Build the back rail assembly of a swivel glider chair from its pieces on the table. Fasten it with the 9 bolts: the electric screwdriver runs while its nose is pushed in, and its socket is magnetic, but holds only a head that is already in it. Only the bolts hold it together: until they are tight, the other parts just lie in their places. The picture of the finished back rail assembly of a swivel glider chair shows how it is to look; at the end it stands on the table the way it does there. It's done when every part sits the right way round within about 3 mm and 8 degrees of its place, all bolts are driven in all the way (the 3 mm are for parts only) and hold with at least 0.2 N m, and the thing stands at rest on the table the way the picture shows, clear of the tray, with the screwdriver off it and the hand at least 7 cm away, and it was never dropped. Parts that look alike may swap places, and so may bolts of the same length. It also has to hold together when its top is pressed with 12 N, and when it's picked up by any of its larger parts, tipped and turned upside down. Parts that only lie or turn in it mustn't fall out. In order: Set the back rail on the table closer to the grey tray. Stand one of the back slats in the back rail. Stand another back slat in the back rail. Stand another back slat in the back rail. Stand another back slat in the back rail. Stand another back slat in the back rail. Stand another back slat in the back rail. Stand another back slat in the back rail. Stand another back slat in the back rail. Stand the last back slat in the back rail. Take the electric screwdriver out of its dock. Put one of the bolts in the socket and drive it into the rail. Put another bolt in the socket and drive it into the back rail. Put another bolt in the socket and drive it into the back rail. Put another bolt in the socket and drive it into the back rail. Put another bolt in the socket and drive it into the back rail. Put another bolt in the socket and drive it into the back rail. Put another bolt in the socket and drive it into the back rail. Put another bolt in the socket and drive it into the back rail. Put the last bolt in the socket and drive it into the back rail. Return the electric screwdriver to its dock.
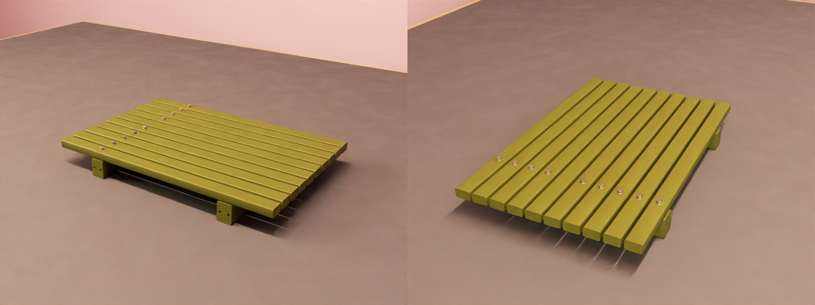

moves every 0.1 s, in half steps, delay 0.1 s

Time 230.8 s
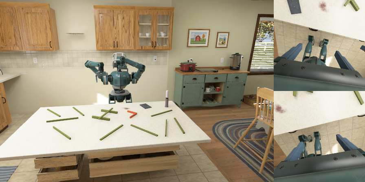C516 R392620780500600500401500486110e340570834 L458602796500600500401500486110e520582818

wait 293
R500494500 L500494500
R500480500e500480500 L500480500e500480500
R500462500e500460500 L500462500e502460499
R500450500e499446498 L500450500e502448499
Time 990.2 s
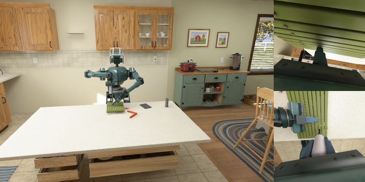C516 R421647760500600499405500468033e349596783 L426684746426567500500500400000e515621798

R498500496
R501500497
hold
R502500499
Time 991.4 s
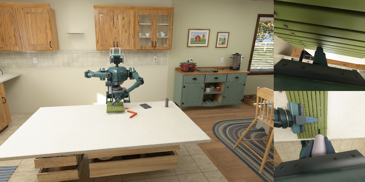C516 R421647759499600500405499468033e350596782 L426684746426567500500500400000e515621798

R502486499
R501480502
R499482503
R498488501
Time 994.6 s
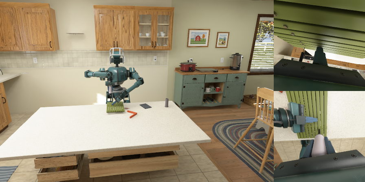C516 R421646759500600499405499468033e349596783 L426684746426567500500500400000e515621798

R503506501
R501504502
R500504500
R497504499
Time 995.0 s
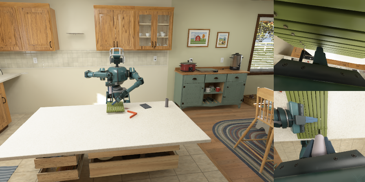C516 R421648759500600499405499468033e350596782 L426684746426567500500500400000e515621798

R498504501
hold
R501502502
R501504502
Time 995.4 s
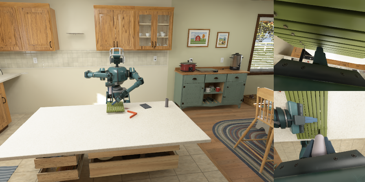C516 R421649759500600499405499469033e349597782 L426684746426567500500500400000e515621798

R501504502
R502502499
R502502499
hold
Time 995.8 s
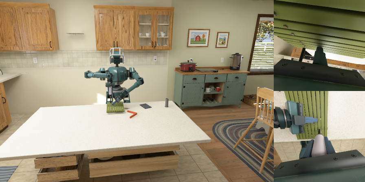C516 R421650759500600499405499468033e350597782 L426684746426567500500500400000e515621798

R500498500
hold
hold
hold
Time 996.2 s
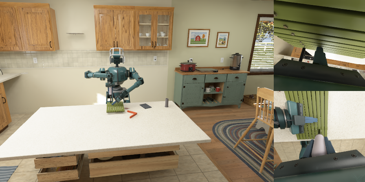C516 R421650759500600499405499468033e350597782 L426684746426567500500500400000e515621798

hold
hold
hold
R502500499
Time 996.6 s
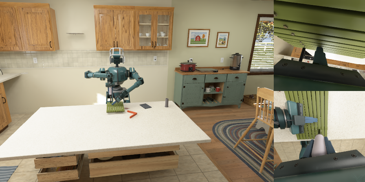C516 R421650759500600499405499468033e350597782 L426684746426567500500500400000e515621798

R504500498
R504500500
hold
R500500504
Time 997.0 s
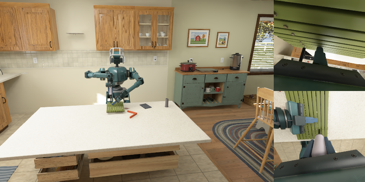C516 R422650759499600499405499468033e350597782 L426684746426567500500500400000e515621798

R497500503
R496500502
R495500498
hold
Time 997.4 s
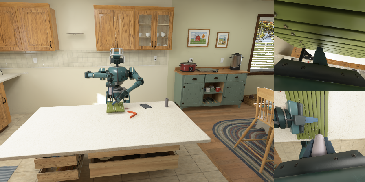C516 R421650759500600499405500468033e349597782 L426684746426567500500500400000e515621798

R498500496
R501502497
R503500501
hold
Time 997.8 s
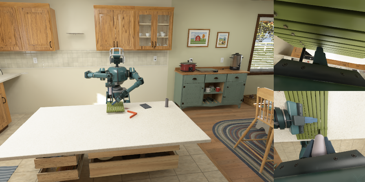C516 R421650759499600499405499469033e350597782 L426684746426567500500500400000e515621798

hold
hold
hold
hold
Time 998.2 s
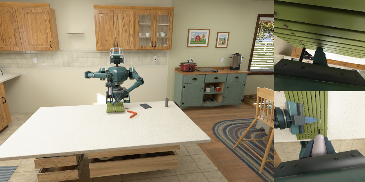C516 R421650759499600499405499468033e350597782 L426684746426567500500500400000e515621798

hold
R500502500
R500506500
R500508500
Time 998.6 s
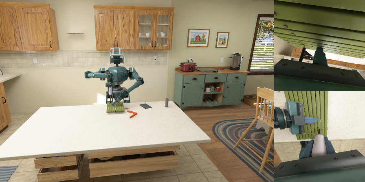C516 R421650759499600499405499468033e350597782 L426684746426567500500500400000e515621798

hold
R500508500
hold
R500508500
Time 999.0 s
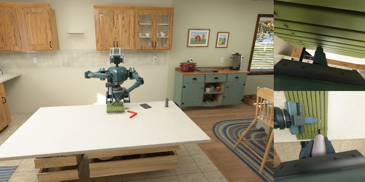C516 R421650759499600499405499468033e350598782 L426684746426567500500500400000e515621798

hold
R500508500
hold
R500510500
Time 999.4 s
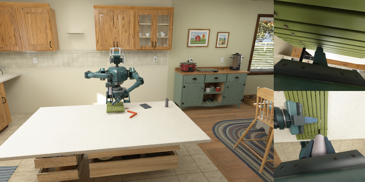C516 R421651759499600499405499468033e350598782 L426684746426567500500500400000e515621798

hold
hold
hold
hold
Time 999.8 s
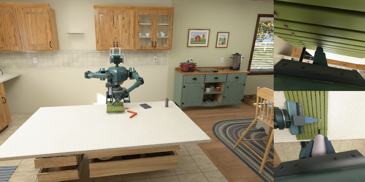C516 R421651759499600499405499468033e350598782 L426684746426567500500500400000e515621798

hold
R500510500
hold
hold
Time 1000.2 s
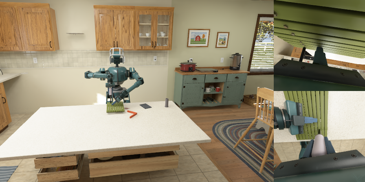C516 R421651759499600499405499468033e350598782 L426684746426567500500500400000e515621798

hold
hold
hold
hold
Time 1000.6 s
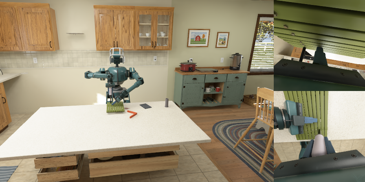C516 R421651759499600499405499468033e350598782 L426684746426567500500500400000e515621798

Re501560493
hold
hold
R500510500
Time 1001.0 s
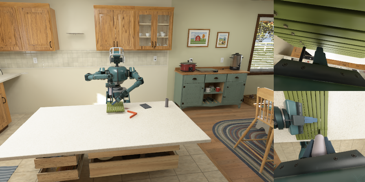C516 R421651759499600499405499468033e350605781 L426684746426567500500500400000e515621798

hold
hold
hold
hold
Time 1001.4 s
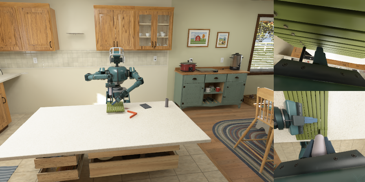C516 R421652759499600499405499468033e350605781 L426684746426567500500500400000e515621798

hold
R500510500
hold
hold
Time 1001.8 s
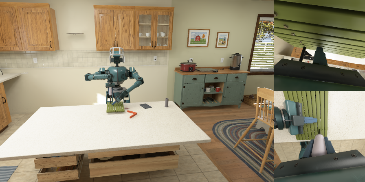C516 R421652759499600499405499468033e350605781 L426684746426567500500500400000e515621798

hold
hold
R500510500
hold
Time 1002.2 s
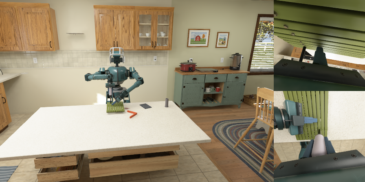C516 R421652759499600499405499468033e350605781 L426684746426567500500500400000e515621798

hold
hold
hold
hold
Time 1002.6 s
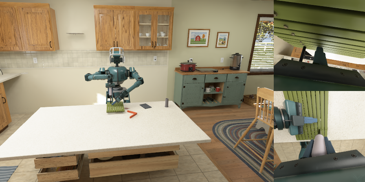C516 R421652759499600499405499468033e350605781 L426684746426567500500500400000e515621798

R500510500
hold
hold
hold
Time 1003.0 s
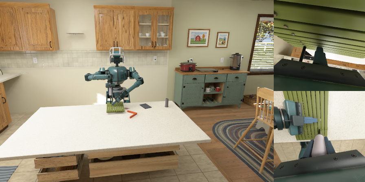C516 R421652759499600499405499468033e350606781 L426684746426567500500500400000e515621798

hold
hold
R500510500
hold
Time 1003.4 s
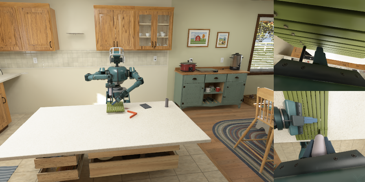C516 R421652759499600499405499468033e350606781 L426684746426567500500500400000e515621798

hold
hold
hold
hold
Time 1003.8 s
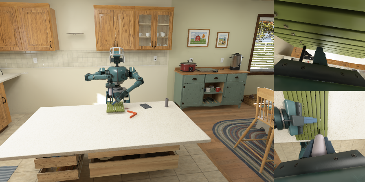C516 R421652759499600499405499468033e350606781 L426684746426567500500500400000e515621798

hold
R502510499
hold
hold
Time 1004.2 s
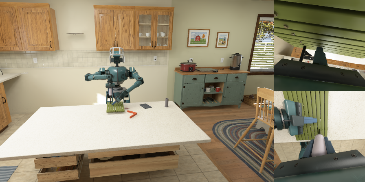C516 R421653759499600499405499468033e350606781 L426684746426567500500500400000e515621798

hold
hold
hold
hold
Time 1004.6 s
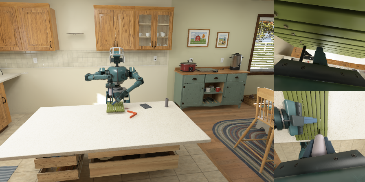C516 R421653759499600499405499468033e350606781 L426684746426567500500500400000e515621798

hold
hold
Re504552500
hold
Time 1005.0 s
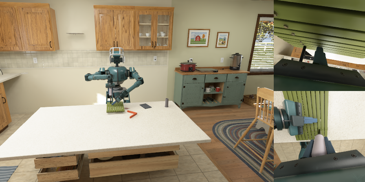C516 R421653759499600499405498468033e351609781 L426684746426567500500500400000e515621798

R500510500
hold
hold
hold
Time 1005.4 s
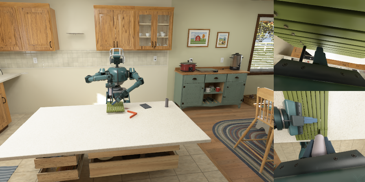C516 R421652759499600499405499468033e351612781 L426684746426567500500500400000e515621798

hold
hold
hold
hold
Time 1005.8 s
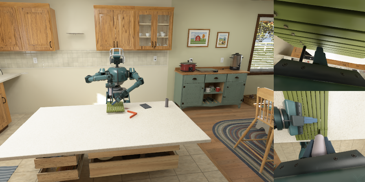C516 R421652759499600499405499468033e351612781 L426684746426567500500500400000e515621798

hold
hold
hold
hold
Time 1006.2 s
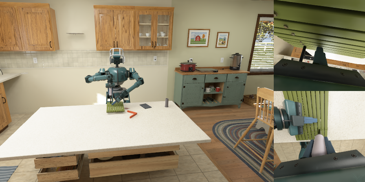C516 R421652759499600499405499468033e351612781 L426684746426567500500500400000e515621798

hold
hold
hold
hold
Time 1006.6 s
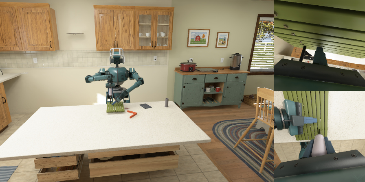C516 R421652759499600499405499468033e351612781 L426684746426567500500500400000e515621798

hold
hold
hold
hold
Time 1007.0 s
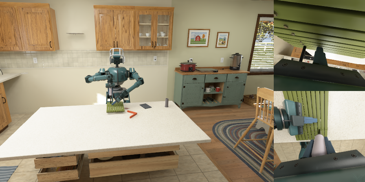C516 R421652759499600499405499468033e351612781 L426684746426567500500500400000e515621798

hold
hold
hold
hold
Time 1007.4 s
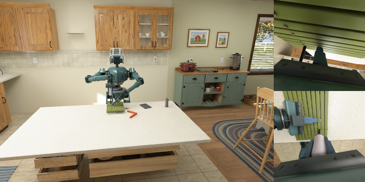C516 R421652759499600499405499468033e351612781 L426684746426567500500500400000e515621798

hold
hold
hold
hold
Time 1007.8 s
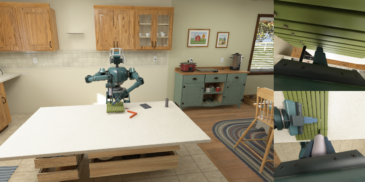C516 R421652759499600499405499468033e351612781 L426684746426567500500500400000e515621798

hold
hold
hold
hold
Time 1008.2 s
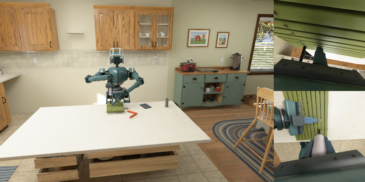C516 R421652759499600499405499468033e351612781 L426684746426567500500500400000e515621798

hold
hold
hold
R500506500
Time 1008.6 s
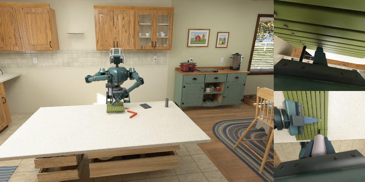C516 R421652759499600499405499468033e351612781 L426684746426567500500500400000e515621798

R500498500 L501502502
R500492500
R501488502
R501482502
